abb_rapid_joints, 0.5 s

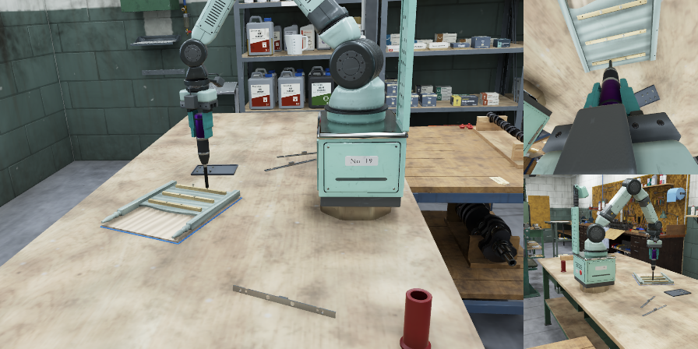R joints 18 33 17 116 -16 34 -60, 428 -65 957, 0 0 -100, 94 -35 0, 34. Camera 81 1213 1284, 13 -93 -33, -99 -12 -5
MoveAbsJ [17.8,32.6,16.6,115.7,-16.3,34.1,-59.8], vmax, fine, tool0;
g_MoveTo 34.2;

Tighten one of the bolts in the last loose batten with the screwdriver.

MoveAbsJ [17.7,32.9,16.4,116.1,-16.4,33.2,-59.6], vmax, fine, tool0;
g_MoveTo 24.2;
